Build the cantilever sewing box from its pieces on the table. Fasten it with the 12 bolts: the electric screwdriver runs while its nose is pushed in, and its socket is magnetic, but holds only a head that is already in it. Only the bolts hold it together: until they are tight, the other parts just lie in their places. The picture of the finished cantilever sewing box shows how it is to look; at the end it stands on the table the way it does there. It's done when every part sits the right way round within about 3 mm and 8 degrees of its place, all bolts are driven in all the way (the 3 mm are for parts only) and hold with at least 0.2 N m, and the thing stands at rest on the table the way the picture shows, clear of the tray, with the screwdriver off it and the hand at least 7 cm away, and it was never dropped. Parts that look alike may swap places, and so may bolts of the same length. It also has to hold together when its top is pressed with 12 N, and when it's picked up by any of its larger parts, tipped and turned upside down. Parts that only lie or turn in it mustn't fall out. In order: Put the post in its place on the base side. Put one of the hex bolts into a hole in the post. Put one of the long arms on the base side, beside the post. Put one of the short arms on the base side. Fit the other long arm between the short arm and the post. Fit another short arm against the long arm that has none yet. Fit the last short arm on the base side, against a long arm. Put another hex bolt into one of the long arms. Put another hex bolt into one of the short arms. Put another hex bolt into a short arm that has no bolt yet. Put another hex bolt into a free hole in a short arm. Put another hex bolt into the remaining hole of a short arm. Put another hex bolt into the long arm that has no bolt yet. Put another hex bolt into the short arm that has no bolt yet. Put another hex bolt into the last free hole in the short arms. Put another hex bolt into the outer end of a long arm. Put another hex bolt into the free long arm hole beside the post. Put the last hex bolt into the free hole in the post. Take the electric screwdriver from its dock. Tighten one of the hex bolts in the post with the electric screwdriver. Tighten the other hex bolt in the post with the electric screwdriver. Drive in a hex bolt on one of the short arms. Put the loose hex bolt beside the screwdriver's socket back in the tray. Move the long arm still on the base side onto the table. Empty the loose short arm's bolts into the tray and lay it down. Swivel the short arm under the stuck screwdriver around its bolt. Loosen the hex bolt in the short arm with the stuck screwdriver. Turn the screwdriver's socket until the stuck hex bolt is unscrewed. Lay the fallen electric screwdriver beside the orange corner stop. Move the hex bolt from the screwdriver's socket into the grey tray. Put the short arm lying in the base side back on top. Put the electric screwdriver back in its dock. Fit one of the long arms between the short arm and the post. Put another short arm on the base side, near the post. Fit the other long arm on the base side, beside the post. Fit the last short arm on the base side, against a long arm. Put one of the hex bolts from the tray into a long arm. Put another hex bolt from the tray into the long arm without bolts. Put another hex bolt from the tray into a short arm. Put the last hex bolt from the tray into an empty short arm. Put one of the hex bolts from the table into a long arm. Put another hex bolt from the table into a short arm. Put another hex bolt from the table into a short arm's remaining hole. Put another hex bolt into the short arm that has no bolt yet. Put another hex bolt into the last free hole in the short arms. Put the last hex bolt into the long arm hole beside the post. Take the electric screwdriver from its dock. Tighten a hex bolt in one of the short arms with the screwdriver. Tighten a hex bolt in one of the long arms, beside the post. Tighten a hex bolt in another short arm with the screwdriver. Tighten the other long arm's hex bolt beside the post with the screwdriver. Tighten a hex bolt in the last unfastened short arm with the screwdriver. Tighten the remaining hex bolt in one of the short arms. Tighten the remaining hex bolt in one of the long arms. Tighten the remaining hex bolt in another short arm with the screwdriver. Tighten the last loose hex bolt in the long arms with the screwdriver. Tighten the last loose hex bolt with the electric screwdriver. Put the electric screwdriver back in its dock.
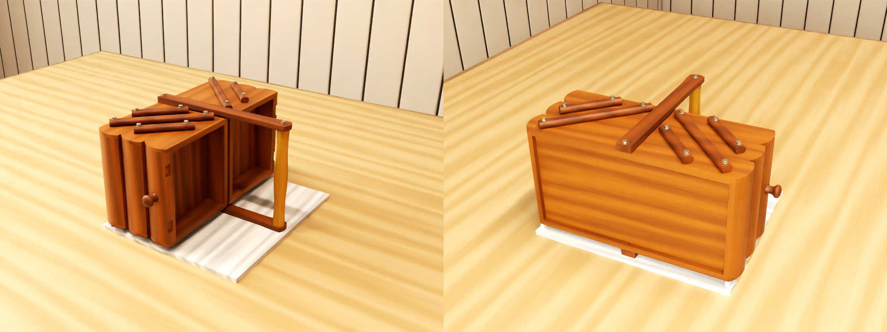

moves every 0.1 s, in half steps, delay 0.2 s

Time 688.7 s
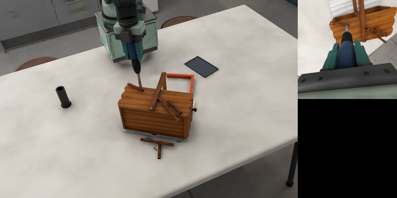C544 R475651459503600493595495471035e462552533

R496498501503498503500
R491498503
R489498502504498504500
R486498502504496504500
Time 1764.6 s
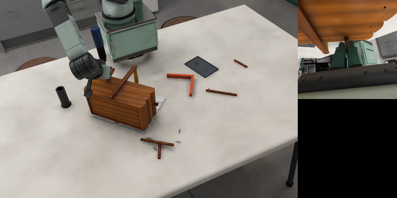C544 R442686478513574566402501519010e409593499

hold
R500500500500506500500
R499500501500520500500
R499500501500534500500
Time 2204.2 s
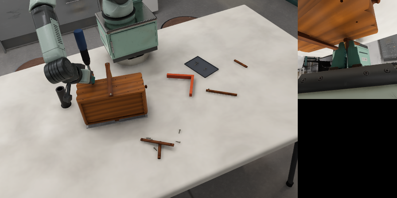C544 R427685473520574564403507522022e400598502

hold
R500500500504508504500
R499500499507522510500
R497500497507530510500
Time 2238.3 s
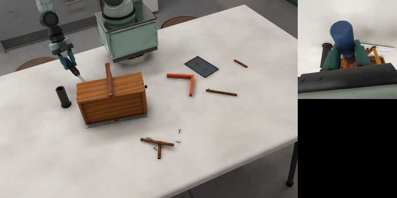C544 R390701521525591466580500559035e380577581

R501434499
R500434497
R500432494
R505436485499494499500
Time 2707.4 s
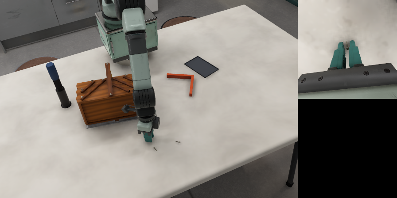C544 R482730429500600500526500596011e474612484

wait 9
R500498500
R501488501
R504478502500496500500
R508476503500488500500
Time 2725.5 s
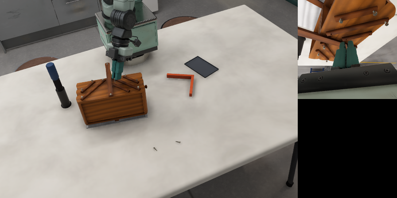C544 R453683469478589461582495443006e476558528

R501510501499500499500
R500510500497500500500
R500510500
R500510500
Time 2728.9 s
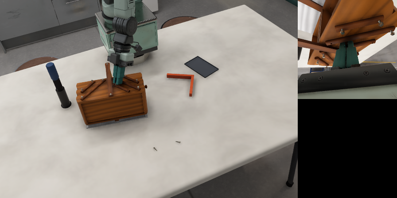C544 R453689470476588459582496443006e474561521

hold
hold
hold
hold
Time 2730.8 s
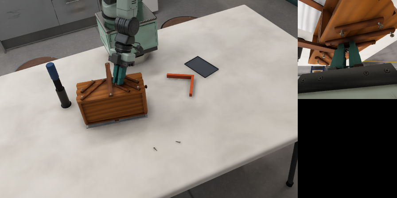C544 R453688470475588460582497443013e477560524

R558462448510454496521
R571472442511444498500
R577488439511436498500
R579508438513434499500
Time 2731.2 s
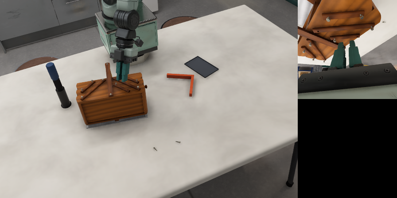C544 R463680462487591460594498465017e480558529

R576526440513438499500
R573542443511440500500
R567552448510444502500
R565560450510446502500
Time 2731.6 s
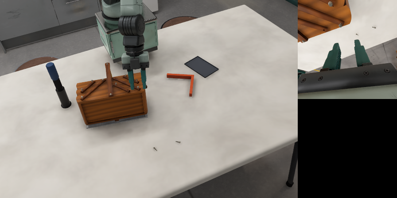C544 R480683448505594467599499512034e477565517

R563566450510448505500
R560566450508448506500
R563568450507448504500
R558568451507448504500
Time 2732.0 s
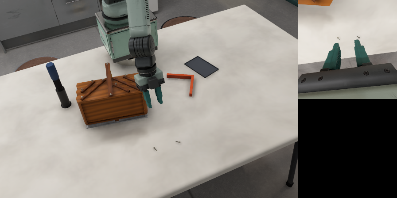C544 R494696438513597479586500551034e480581502

R555568454505452506500
R552568454504454507500
R547562459503460506500
R536550469503468506500
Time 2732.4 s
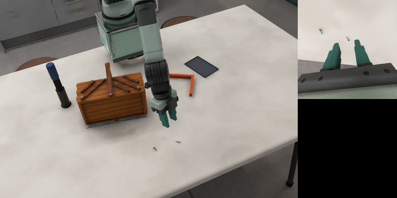C544 R507711427515598490560499580034e484602491

R526540478501478504500
R515530489499488501500
R504520496
R501508499
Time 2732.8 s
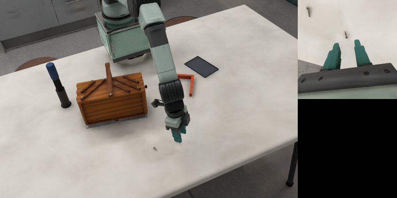C544 R514722421512599495542500591034e486617487

hold
hold
hold
hold
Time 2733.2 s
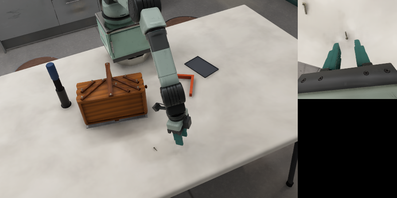C544 R514723421513599494541500591034e486617487

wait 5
R500502500500500500480
R500510500
R500518500
R500520500
R501516499
R500514500
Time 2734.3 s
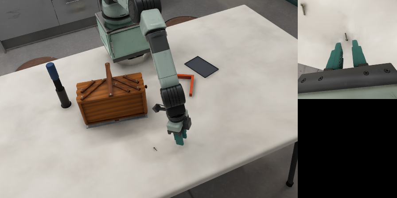C544 R514726421513599494541500591014e486620487

R500512500
R500508500
R500506500
R500504500
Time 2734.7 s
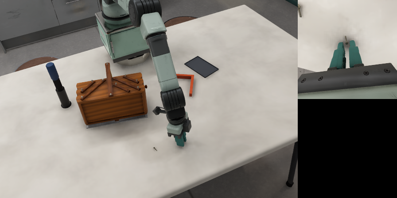C544 R514729421513599494541500591014e487622486

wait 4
R500502500500500500486
hold
hold
hold
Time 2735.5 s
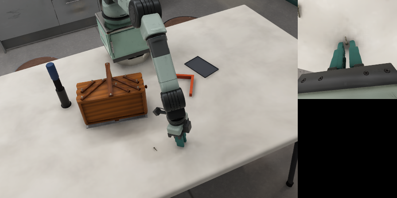C544 R514729421513599494541500591014e487622486

hold
hold
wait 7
R500496500
R500484500
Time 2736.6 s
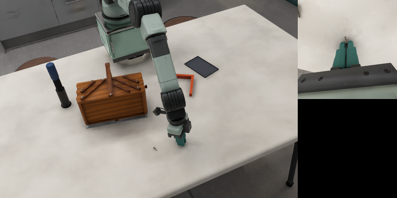C544 R514729421513599494541500591006e487622486

R500476503500492500500
R500474508500482500500
R499474517500466500500
R502474526500450500500
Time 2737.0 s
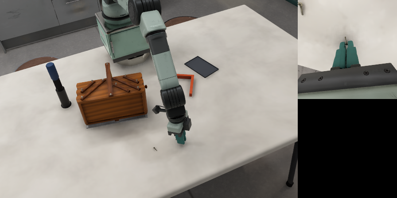C544 R514725422513599495535500594006e486618487

R502480531501440501500
R500486533501434501500
R499492534501432499500
R502496534501434499500
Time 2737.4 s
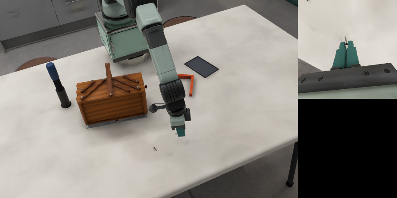C544 R514721428513599501491500600006e482612487

R500500535500432500500
R499504534500432500500
R499508534500432500500
R499514531500436500500
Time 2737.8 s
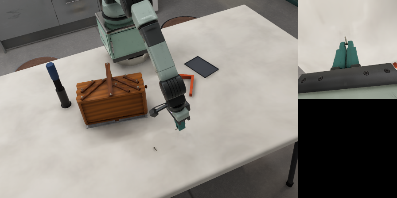C544 R514721436512599508443500582006e479610486

R499518528500442500500
R499522523500452500500
R499522517500466500500
R498522510500482500500
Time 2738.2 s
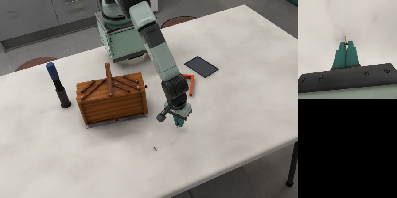C544 R514724442508599511416500554006e477610486

R498516504500492500500
R500506500
hold
hold
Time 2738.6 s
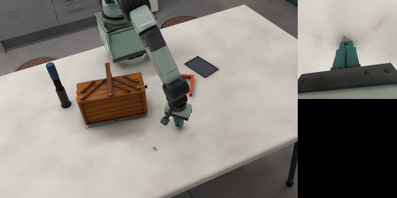C544 R514728443506599513409500542006e477613485

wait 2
R500502500
R500504500
R500506500
R500506500
R500506500
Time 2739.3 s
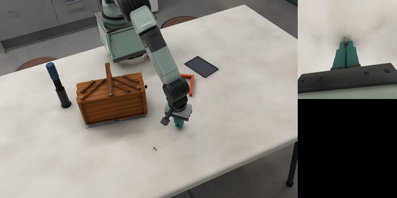C544 R514728443506599513409500542006e478614485

R500506500
R500506500
R500506500
R500500500
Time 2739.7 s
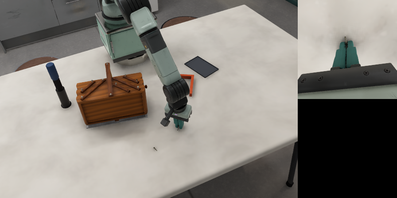C544 R514729443506599513409500542006e478614485

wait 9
R500500500500500500514
R500500500500500500508
hold
hold
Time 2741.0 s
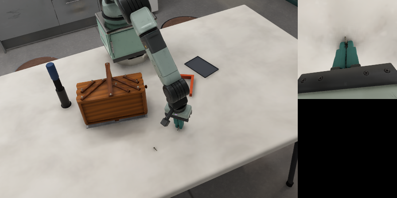C544 R514729443506599512409500542007e478614485

hold
R500490500499500501500
R499474499497500503500
R497468497484500512500
R495472494468500527514
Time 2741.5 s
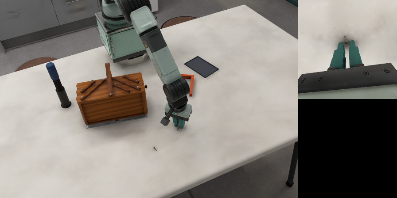C544 R514727443505599511409500542014e478612485

R493476493456500535500
R495476491448500538500
R495480491444500536500
R495484491442498535500
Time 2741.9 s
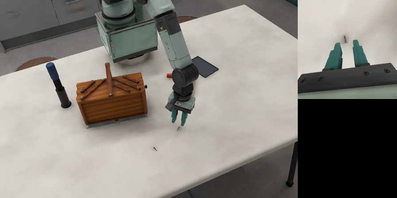C544 R512722442482596481410492544028e499602499

R496486490441498531500
R500488492441500525500
R503492494446500518500
R504502496454500510500
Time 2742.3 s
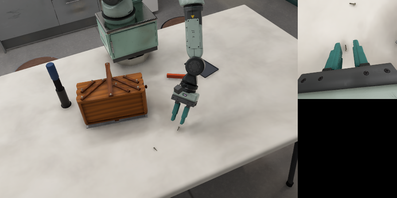C544 R511719440463574443412493547028e529615528

R504512499470500503500
R501518499486500502500
R500516500
hold
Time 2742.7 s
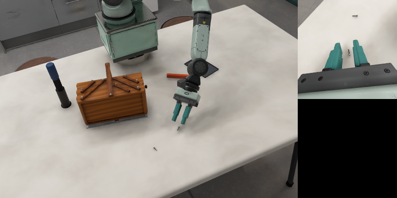C544 R512721439461558428412500548028e538634543

hold
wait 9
R500506500500502500485
R501512501501506499500
R503516503501508499500
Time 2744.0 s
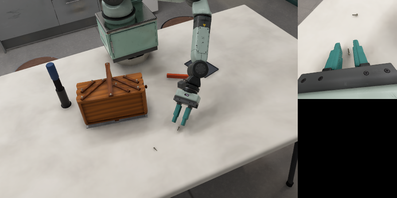C544 R512722440460557428412500548028e538635543

R503518503
R500516503500502500500
R500514500
R500510500
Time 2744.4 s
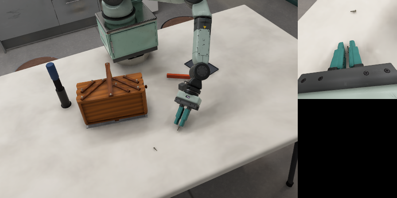C544 R512725440458558430414500552013e538637542

R500508500
R500506500
hold
hold
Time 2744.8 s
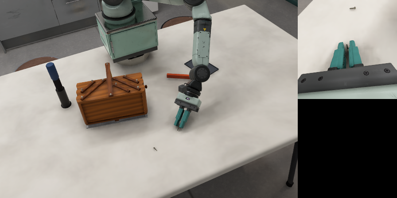C544 R512727440458558430415500552013e538638541

R500504500500500500500
hold
hold
R500504500500500500487
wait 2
